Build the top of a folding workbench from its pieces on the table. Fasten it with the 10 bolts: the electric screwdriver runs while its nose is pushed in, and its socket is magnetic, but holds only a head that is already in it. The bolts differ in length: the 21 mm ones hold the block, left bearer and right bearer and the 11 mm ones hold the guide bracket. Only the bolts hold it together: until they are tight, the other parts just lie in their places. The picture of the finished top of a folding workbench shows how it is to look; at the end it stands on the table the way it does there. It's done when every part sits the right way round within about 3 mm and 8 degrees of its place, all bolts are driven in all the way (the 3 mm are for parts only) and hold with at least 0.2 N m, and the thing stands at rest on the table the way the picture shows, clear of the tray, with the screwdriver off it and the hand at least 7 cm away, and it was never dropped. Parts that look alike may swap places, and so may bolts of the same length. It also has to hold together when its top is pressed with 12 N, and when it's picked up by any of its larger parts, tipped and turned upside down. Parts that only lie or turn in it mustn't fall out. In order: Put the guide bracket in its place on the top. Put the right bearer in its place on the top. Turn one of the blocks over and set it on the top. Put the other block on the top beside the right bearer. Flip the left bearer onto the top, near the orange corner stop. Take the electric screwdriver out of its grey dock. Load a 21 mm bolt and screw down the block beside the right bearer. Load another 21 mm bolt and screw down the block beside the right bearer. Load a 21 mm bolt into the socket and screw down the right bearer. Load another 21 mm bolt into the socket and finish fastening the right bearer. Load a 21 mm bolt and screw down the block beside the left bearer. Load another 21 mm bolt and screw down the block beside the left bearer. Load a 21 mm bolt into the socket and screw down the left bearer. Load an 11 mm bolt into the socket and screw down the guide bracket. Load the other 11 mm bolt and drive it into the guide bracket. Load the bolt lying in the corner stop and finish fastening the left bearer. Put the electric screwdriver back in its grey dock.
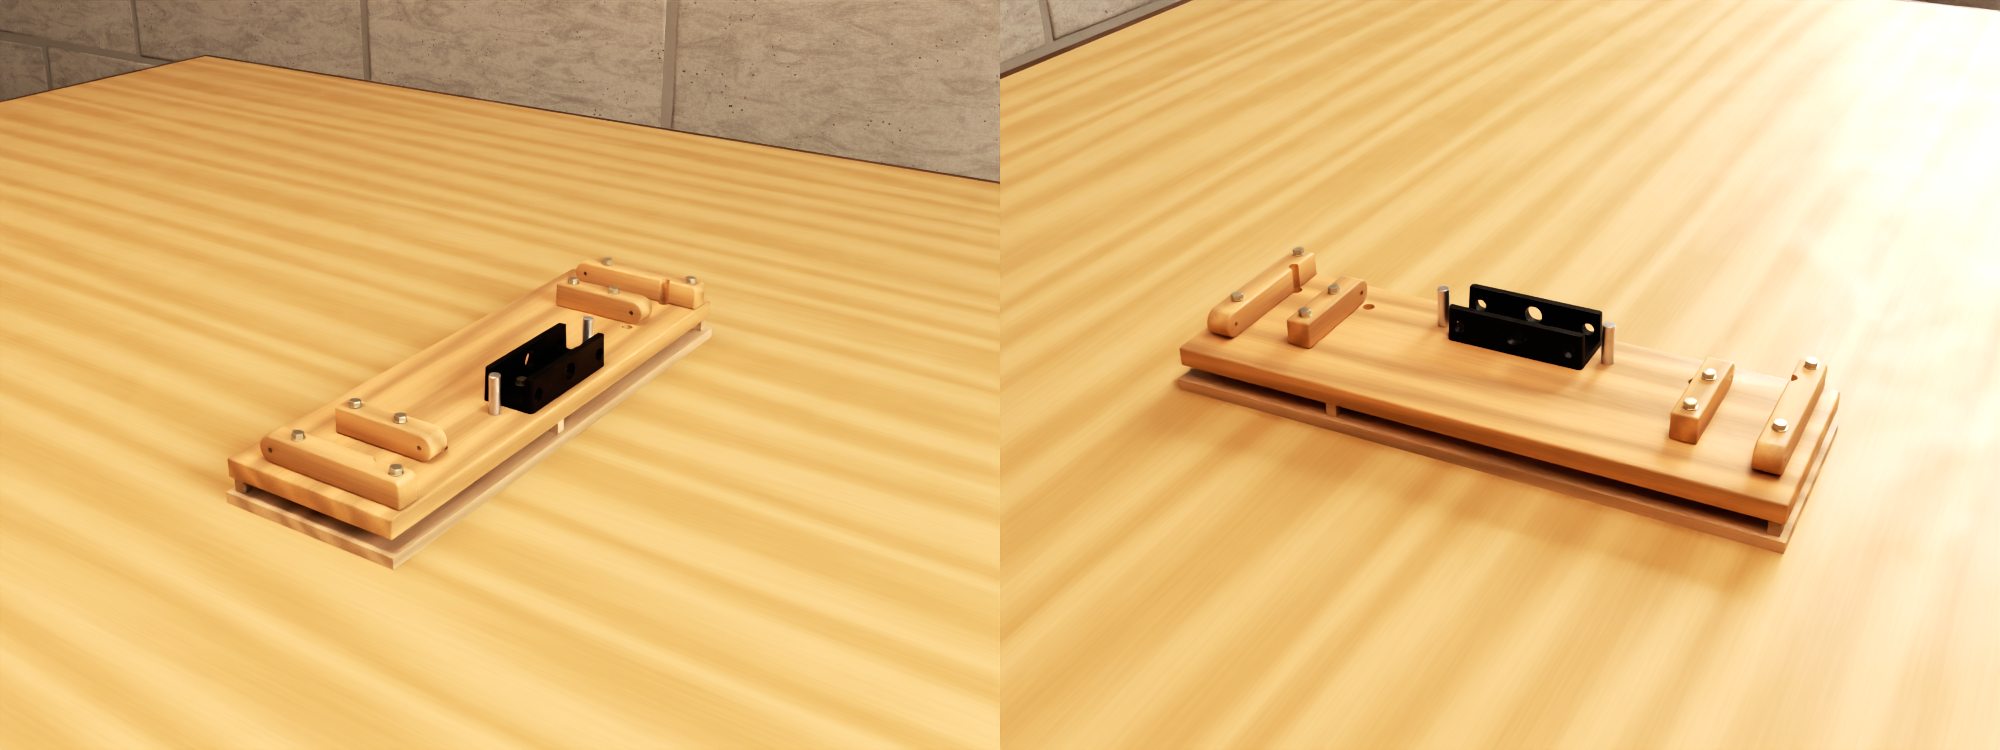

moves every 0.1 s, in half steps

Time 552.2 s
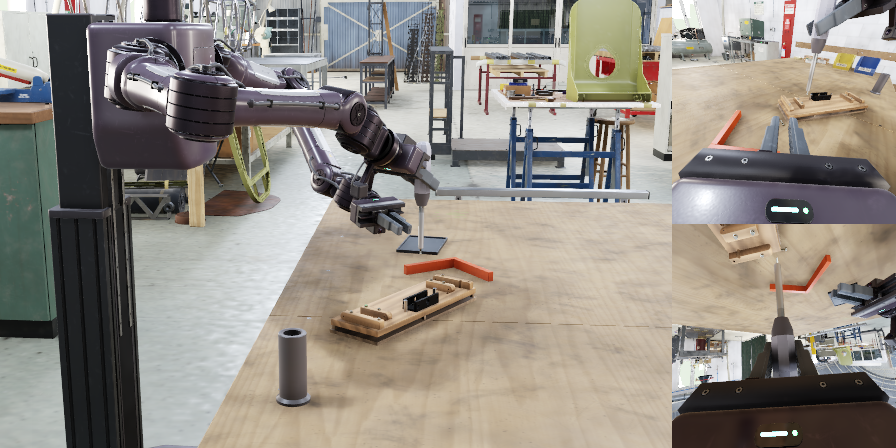C513 R543574648561554558431500573029e452527553 L535603686550518415414499449013e468539789

R502512398501498498500 L501498536
R503512403 L502500521
R500514406500498500500
R498520420
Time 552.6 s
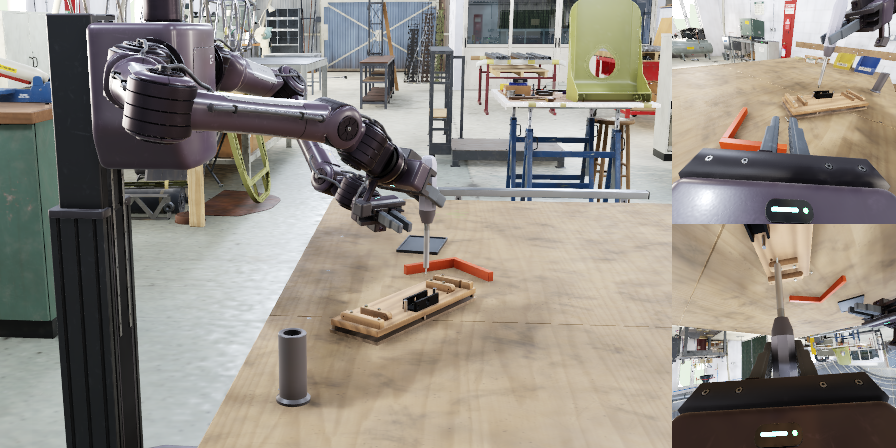C513 R543577629560554559430500572029e438527547 L535604689550518415414499449013e465538791

R499526437
R499528462
R498526485
R498520499 L497498501
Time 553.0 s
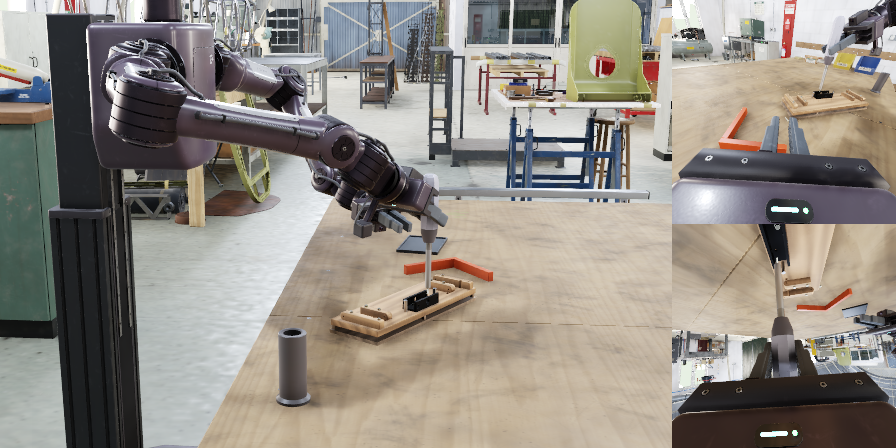C513 R543584619560554559430500571029e434528546 L535604689550518415414499449013e465538791

R499512504
R497504501
hold
R498498499
hold
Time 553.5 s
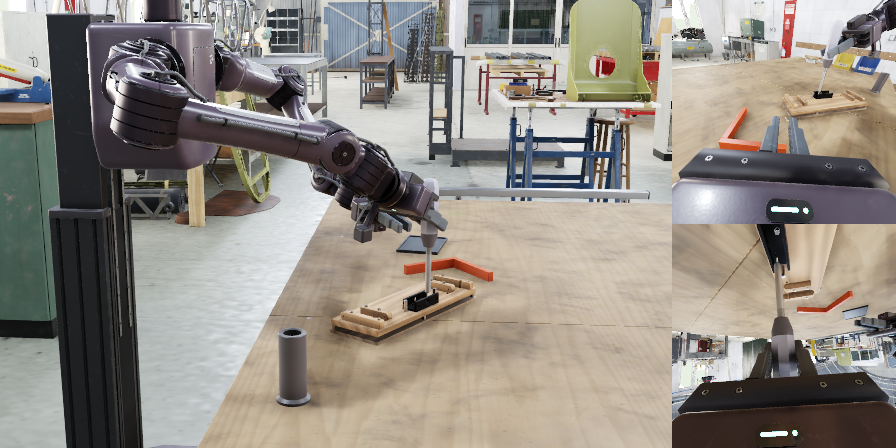C513 R543586619560554559430500572029e435528546 L535604689550518415414499449013e465538791

hold
hold
hold
hold
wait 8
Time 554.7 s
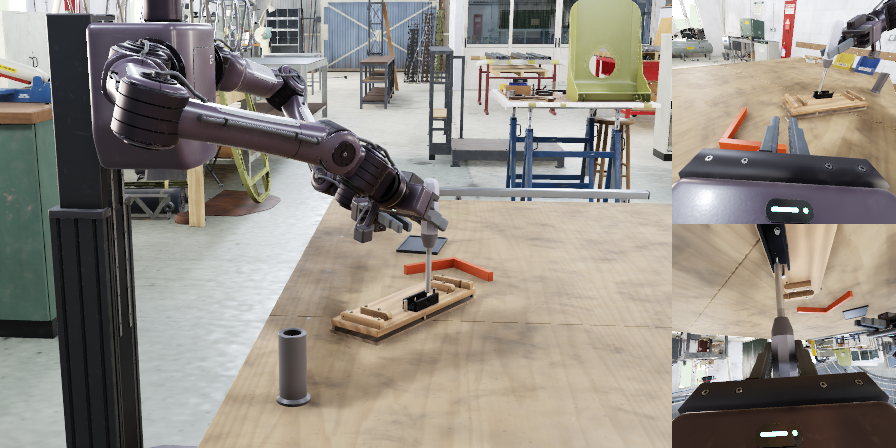C513 R543586619560554559430500572029e435528546 L535604689550518415414499449013e465538791

hold
hold
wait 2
R498500499e508494502
R498502499
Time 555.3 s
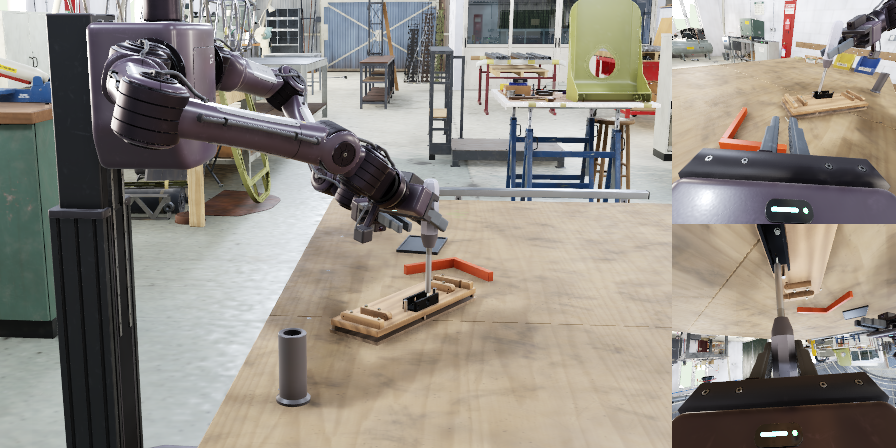C513 R543586619560554559430500572029e435528546 L535603689550518415414499449013e465537791

R498502499
hold
hold
R498498499
hold
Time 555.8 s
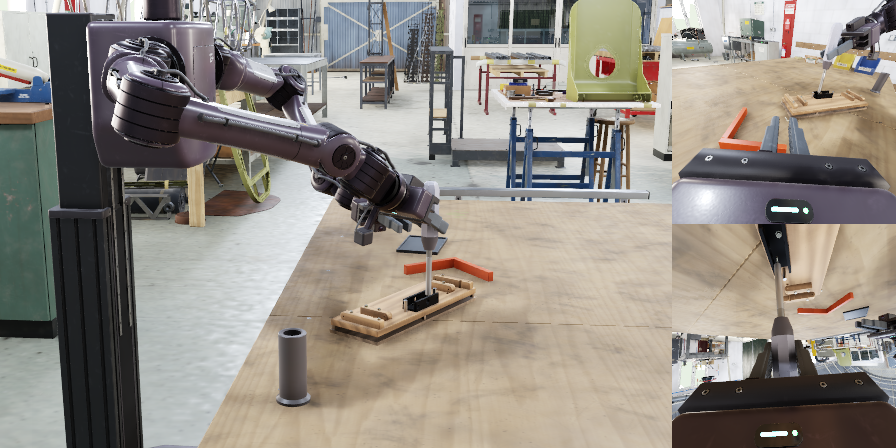C513 R543587619560554559430500572029e435528546 L535604689550518415414499449013e465537790

R497500501
hold
hold
R497498501
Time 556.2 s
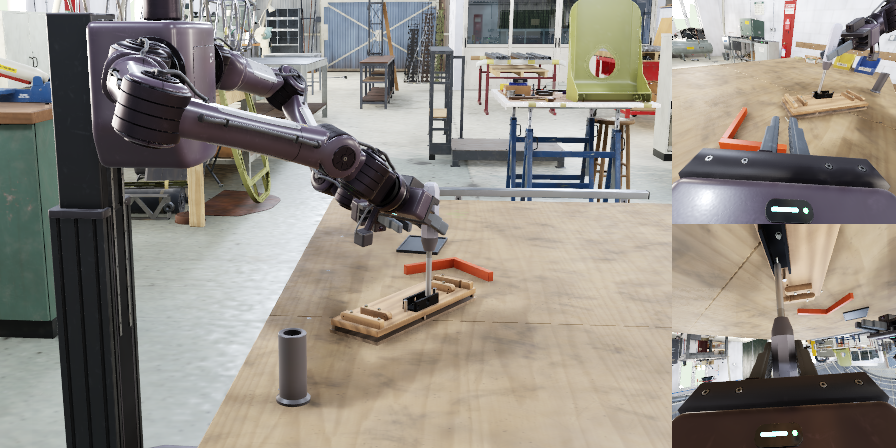C513 R543587619560554559430500572029e435528546 L535604689550518415414499449013e465537791

R497500501
hold
hold
hold
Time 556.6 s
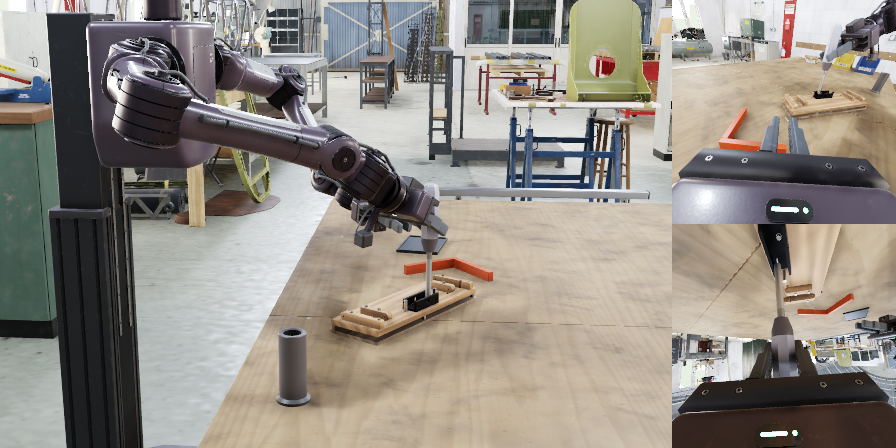C513 R543588619560554559430500572029e435528546 L535604689550518415414499449013e465537791

hold
hold
hold
R497500501
R496504499
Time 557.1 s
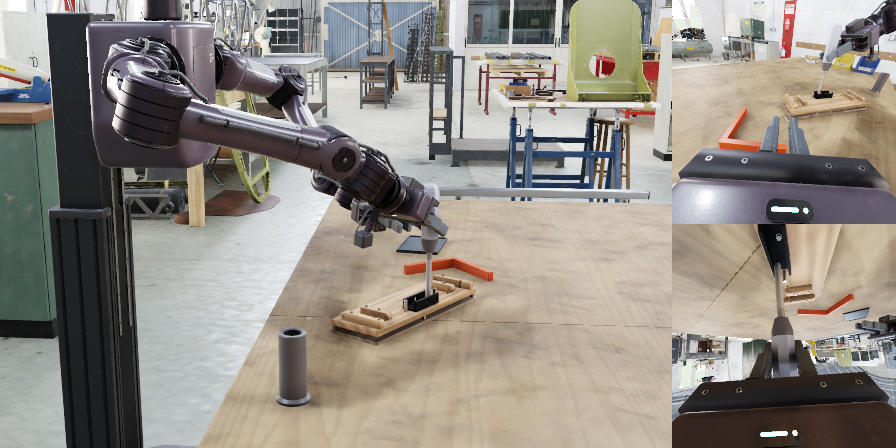C513 R543588619560554559430500572029e436528546 L535604689550518415414499449013e465537791

R494506498
R492508498
R494506500499500502500
hold
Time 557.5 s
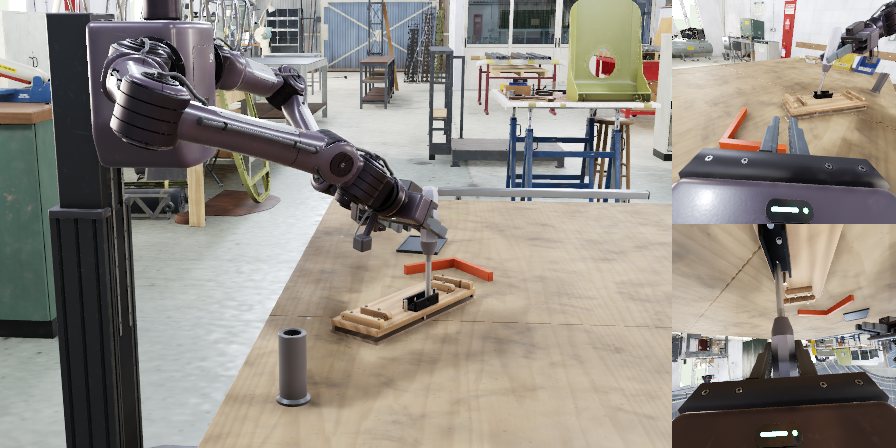C513 R543589619561553559430501572029e435528546 L535603689550518415414500449013e465537791

R496506499
hold
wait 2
R494508498
hold
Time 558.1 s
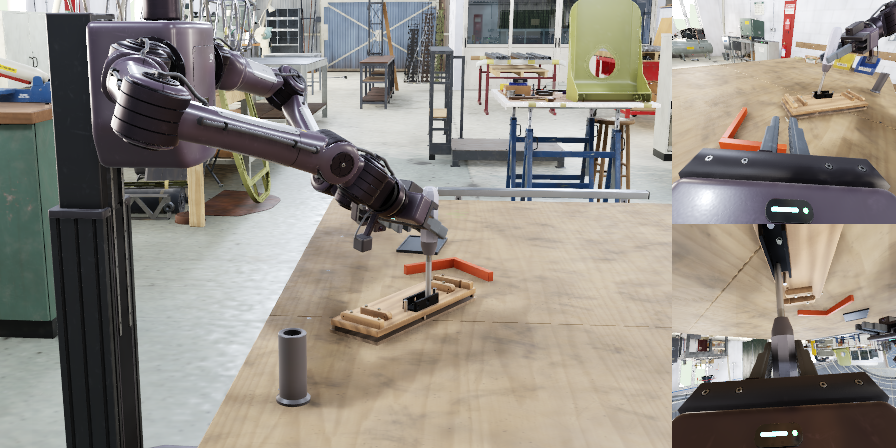C513 R543589619561553559430501571029e435528546 L535604689550518415414499449013e466537790

hold
R496506499
hold
R496508499
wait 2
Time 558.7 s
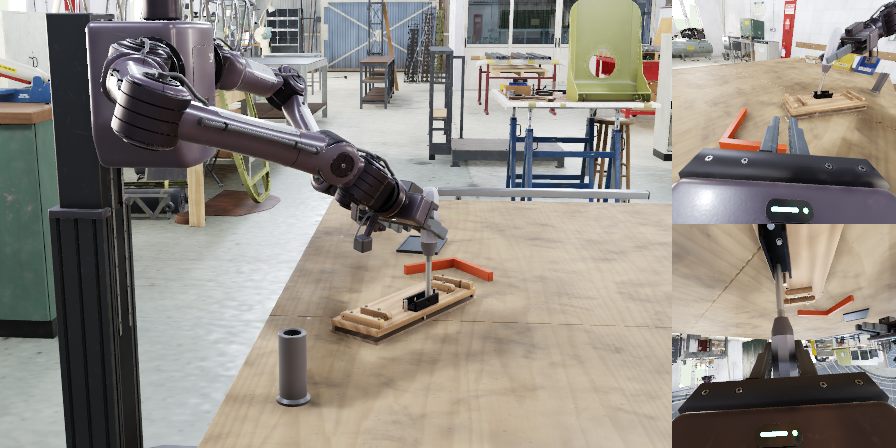C513 R543589619561553559430500571029e435529546 L535603689550518415414499449013e466537790

R494508498
hold
hold
hold
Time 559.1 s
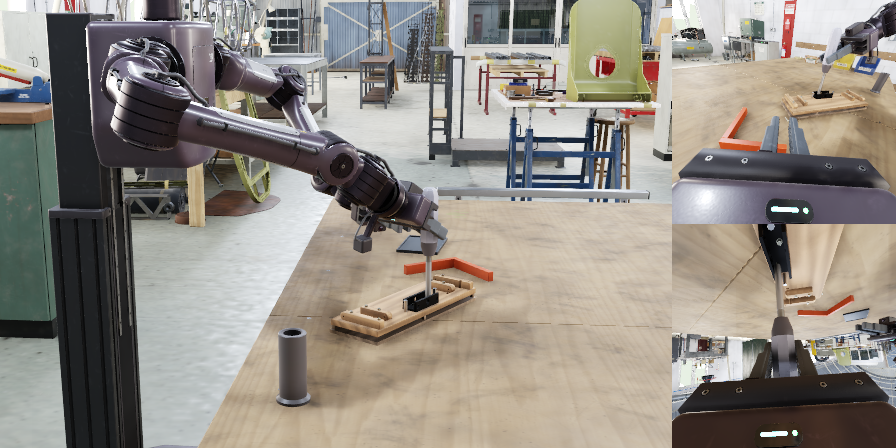C513 R543589619561553559430501571029e435529546 L535604689550518415414499449013e466537790

R494508500
hold
hold
R496510499
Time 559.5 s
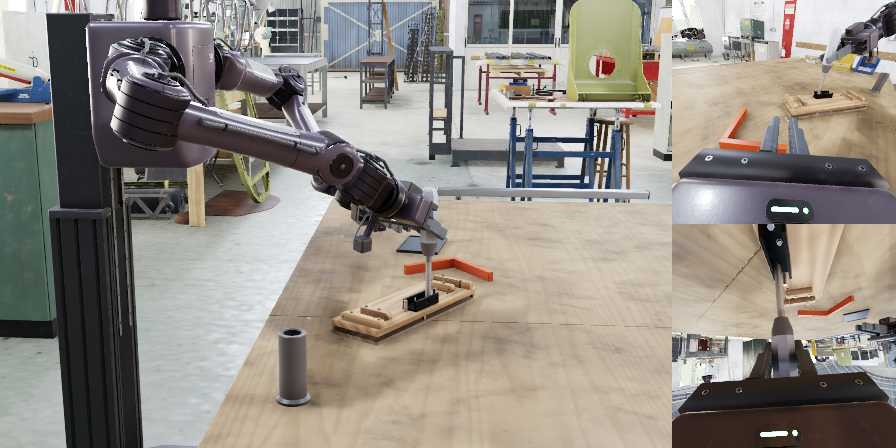C513 R543589619561553559430501571029e435529546 L535604689550518415414499449013e466537790

hold
hold
hold
hold
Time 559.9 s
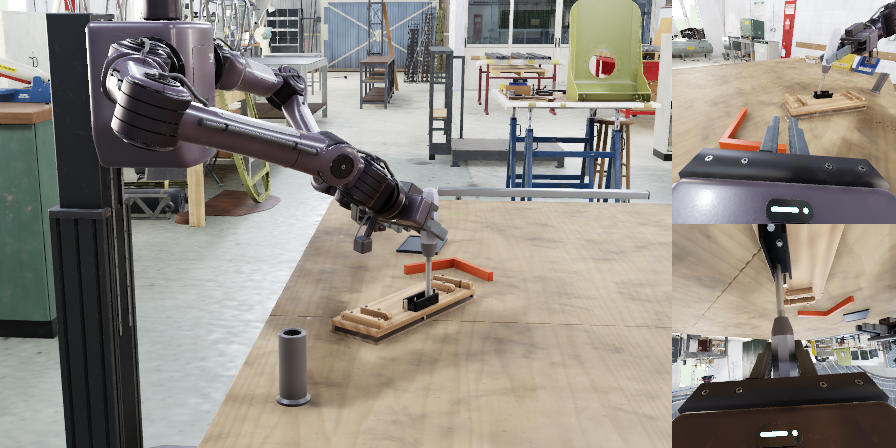C513 R543590619561553559430500571029e435529546 L535603689550518415414499449013e466537790

hold
R494510498
hold
hold
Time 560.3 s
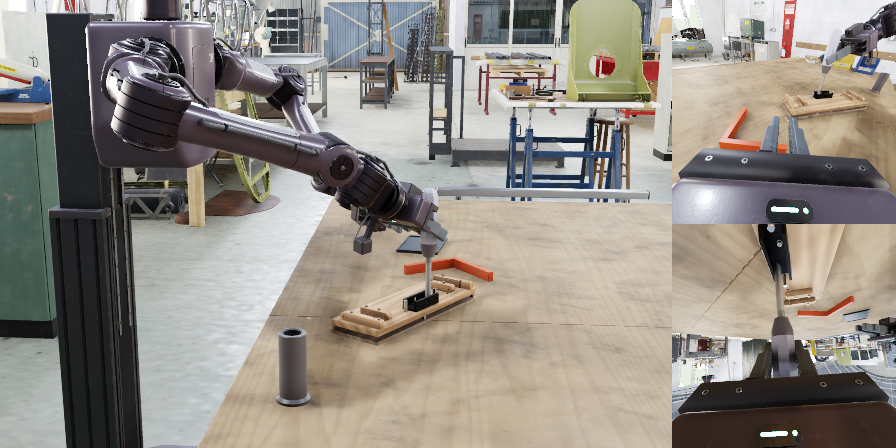C513 R543590619561553559430501571029e435529546 L535603689550518415414499449013e466537790

hold
hold
R496508501
R496510501
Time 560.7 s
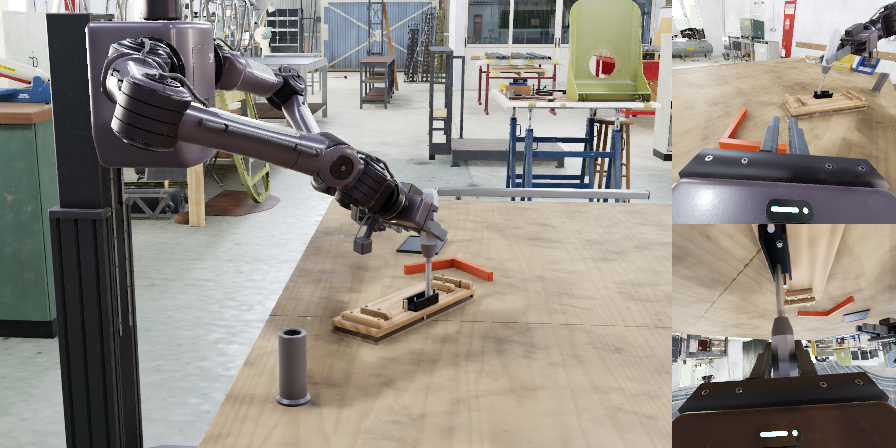C513 R543590619561553559430501572029e435529546 L535603689550518415414499449013e466537790

hold
hold
hold
hold
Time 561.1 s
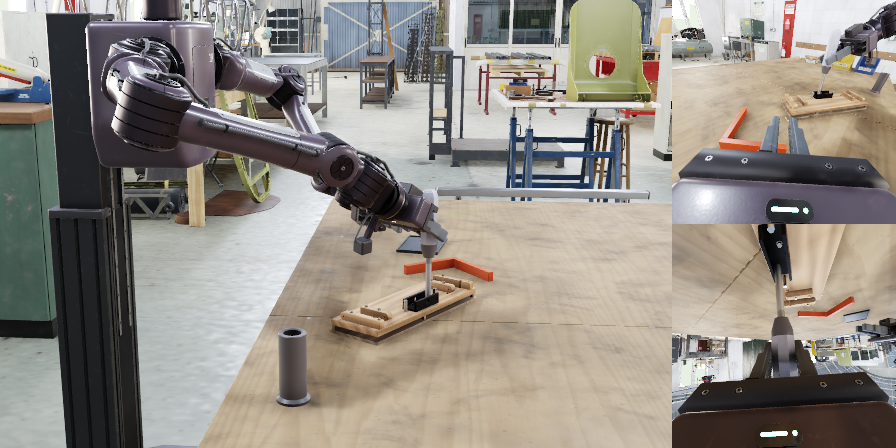C513 R543590619561553559430501572029e436529546 L535603689550518415414499449013e466537790

hold
hold
hold
hold
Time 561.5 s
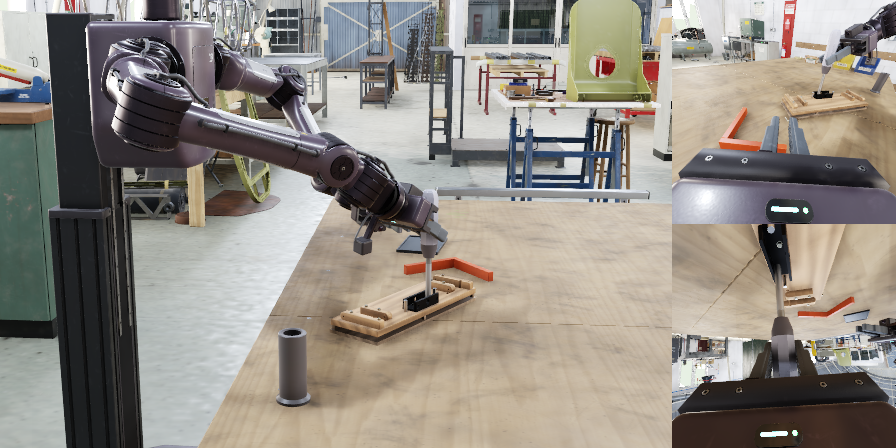C513 R543590619561553559430501572029e436529546 L535603689550518415414499449013e466537790

R494508498
hold
hold
hold
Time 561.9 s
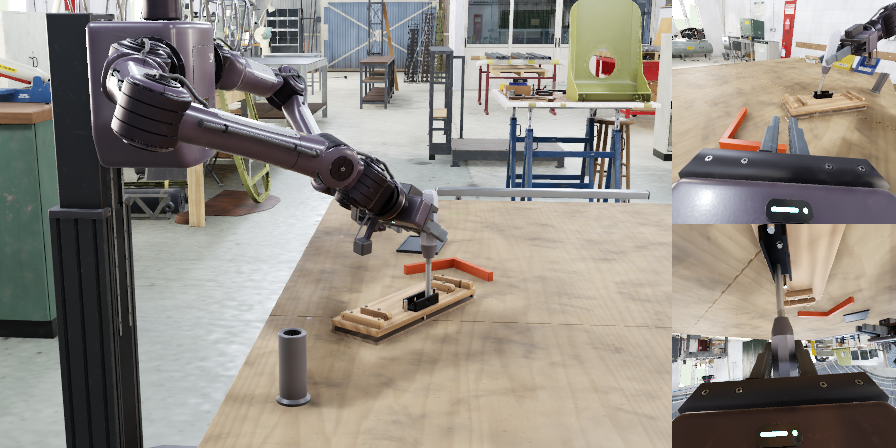C513 R543590619561553559430501571029e435529546 L535603689550518415414499449013e466537790

hold
hold
hold
hold
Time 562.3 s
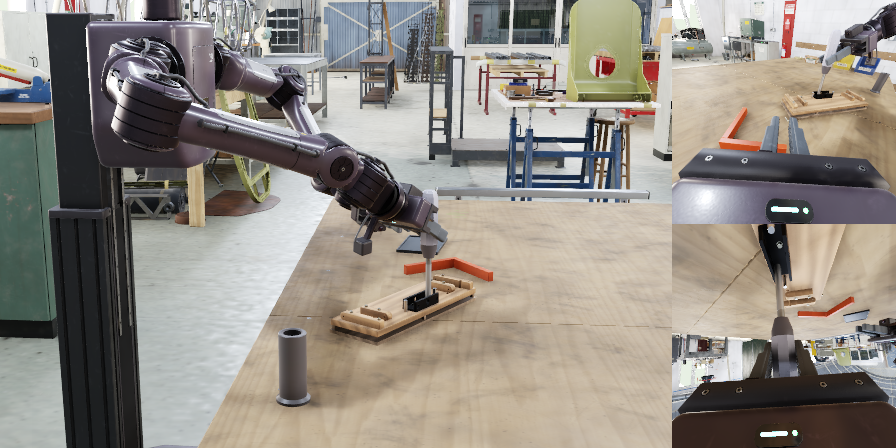C513 R543590619561553559430501571029e435529546 L535603689550518415414499449013e465537790

hold
hold
hold
hold
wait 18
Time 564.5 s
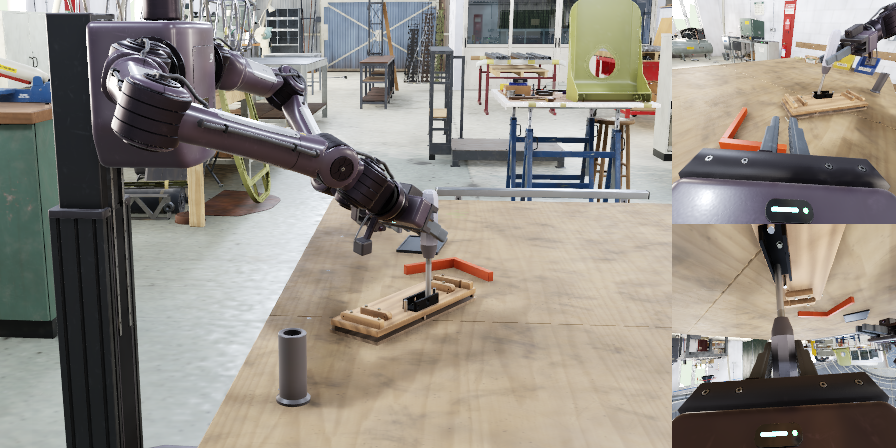C513 R543590619561553559430501571029e435529546 L535603689550518415414499449013e465537790

hold
hold
hold
hold
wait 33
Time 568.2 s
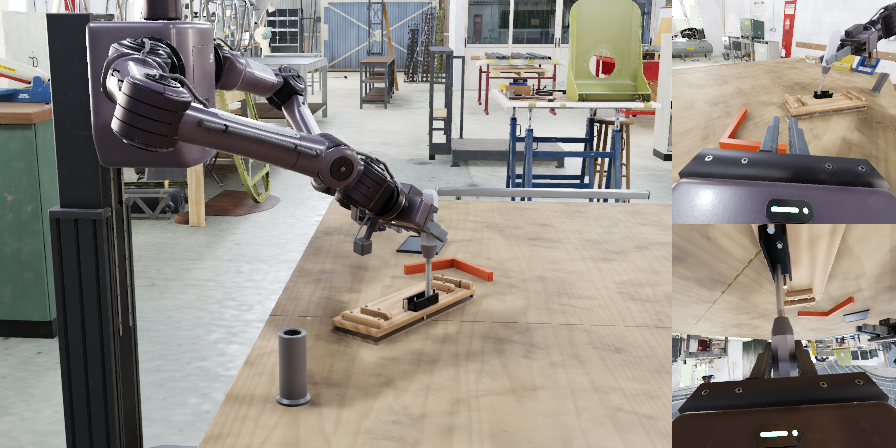C513 R543590619561553559430501571029e435529546 L535603689550518415414499449013e465537790

hold
hold
hold
hold
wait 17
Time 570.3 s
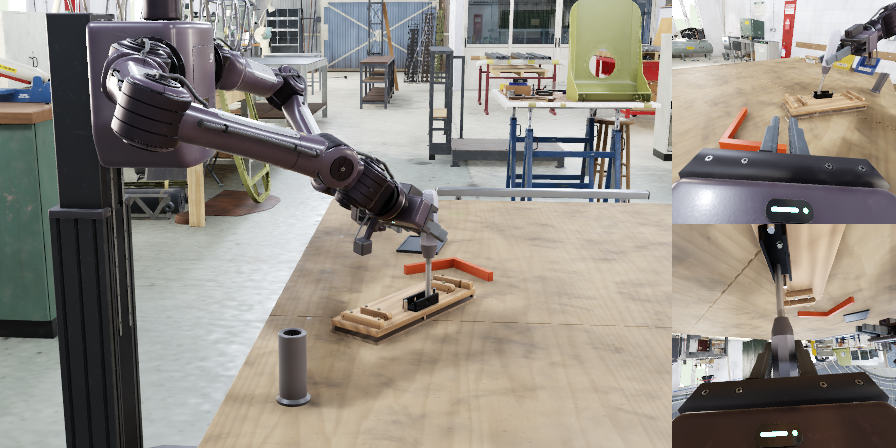C513 R543590619561553559430501571029e435529546 L535603689550518415414499449013e465537790

R495502496502500501500
R495496494507500498500
R490496486513500493500
R483496480519500487500
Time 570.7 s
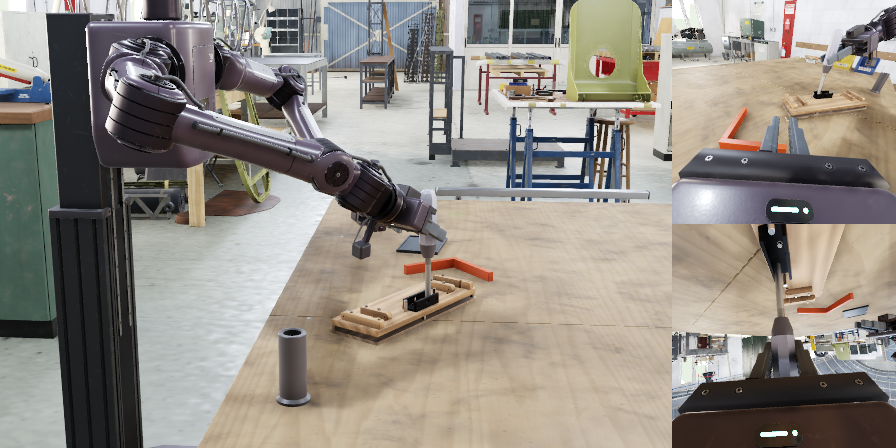C513 R542590617562548562430499571029e433529546 L535604689550518415414499449013e466537790

R478496476522500484500
R476498476522500484500
R478498476520500483500
R479496479517500486500
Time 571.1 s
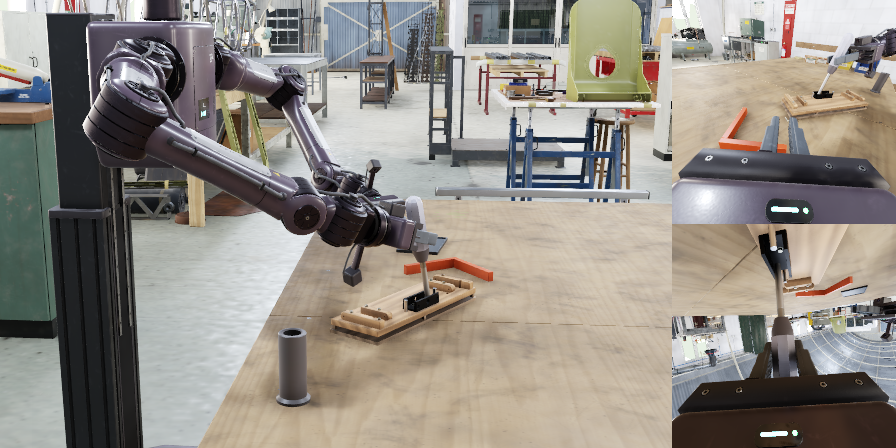C513 R538590612568526569430497571029e426531545 L535604689550519415414499449013e465537791

R486488485511500493500
R492476491
R496458499498500499500
R493446502494500505500
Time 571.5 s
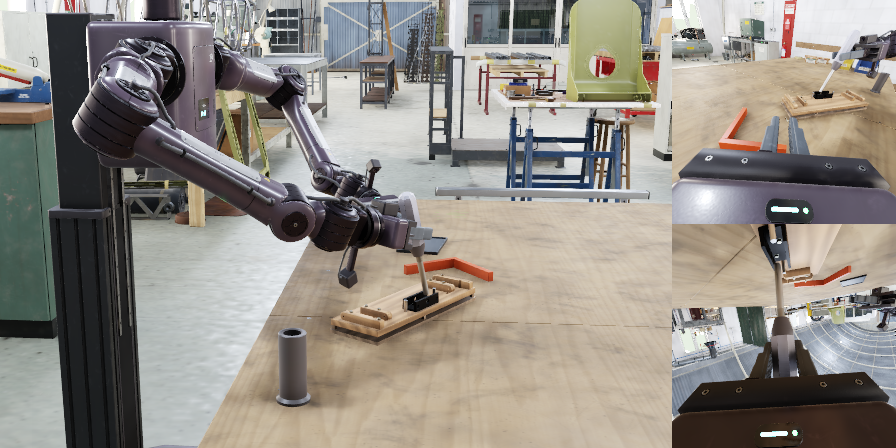C513 R536585610569522569430496571029e423530544 L535603689550518415414500449013e465537791

R484436512483500514500
R473428519473500521500
R466434521468498524500
R465448519470498522500
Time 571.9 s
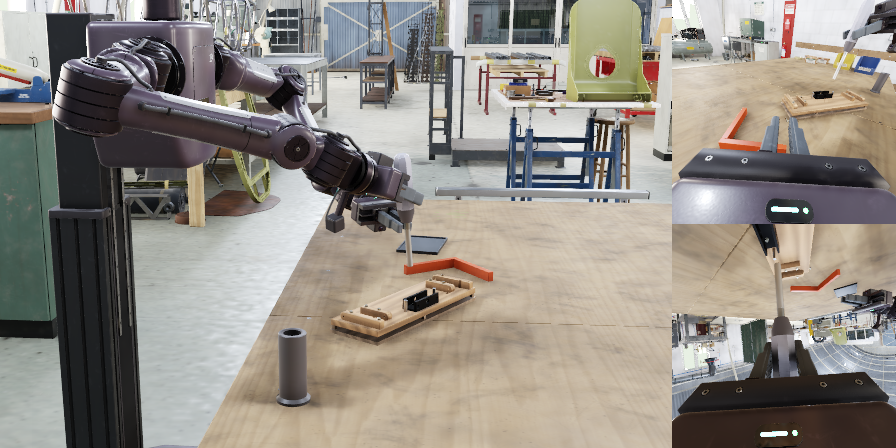C513 R531571613564543564430498571029e416523543 L535603689550518415414500449013e465537790

R470464510481500515500
R476476503491500508500
R485486500497500503500
hold
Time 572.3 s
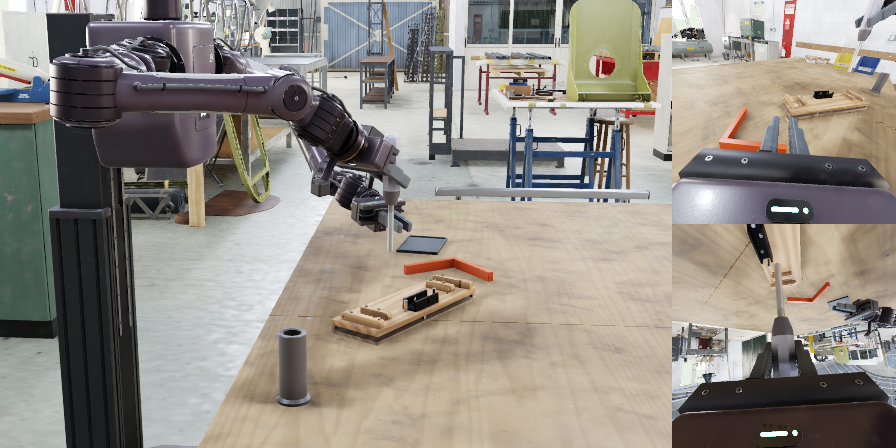C513 R526565614560554559430500571029e414521543 L535604689550518415414499449013e466537790

R497496501
hold
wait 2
B500493500
B500479500
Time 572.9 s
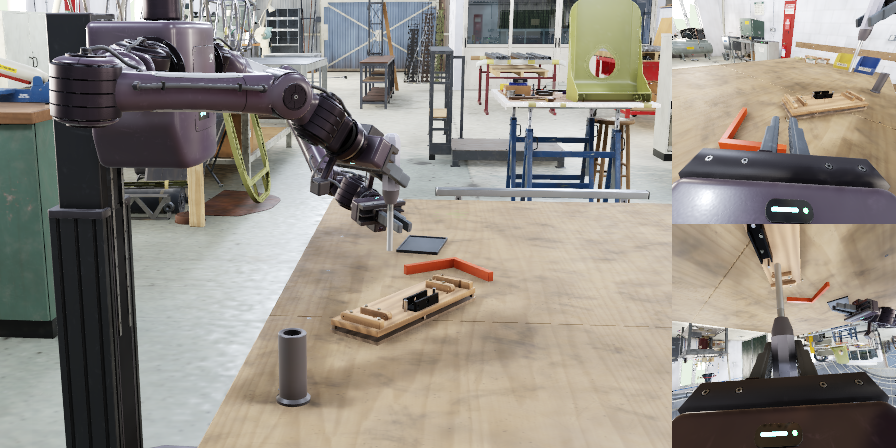C513 R526565614560554559430500571029e414521542 L535604689550518415414499449013e465537789

B501465500
B501458500
B501458500
B500466500
